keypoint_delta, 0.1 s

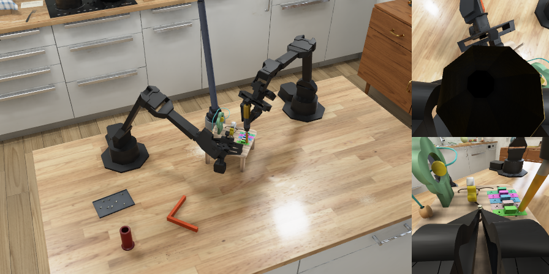R 90 1192 1460, 31 41 86, 94 0 -34, 2. L 153 1078 1447, -34 90 -28, -67 -2 74, 28. Camera 1310, -1 63 78, 100 1 0

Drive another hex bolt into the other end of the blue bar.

R500502500504500499496500502 L500500500503500496497500504
